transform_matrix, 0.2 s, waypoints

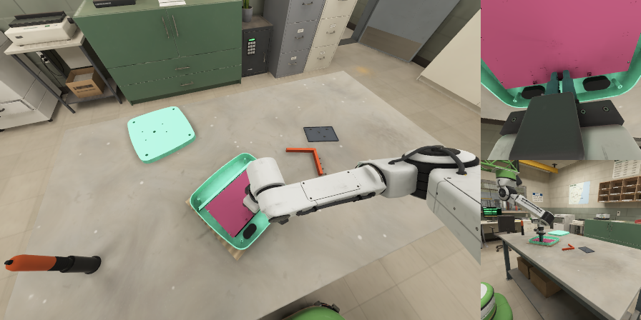R 660 56 801, 0 0 -100, 44 -90 0, 11. Base. Head -20 56. Camera 509 171 1366, 52 -19 -83, -34 -94 0
matrix: 0.896 0.443 -0.003 0.660 0.443 -0.896 0.004 0.056 -0.001 -0.005 -1.000 0.801; gripper: 0.011
base: 0.000 0.000 0.000
head: -0.347 0.979

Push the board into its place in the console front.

matrix: 0.896 0.445 -0.002 0.659 0.445 -0.896 0.005 0.057 0.000 -0.006 -1.000 0.802; gripper: 0.026
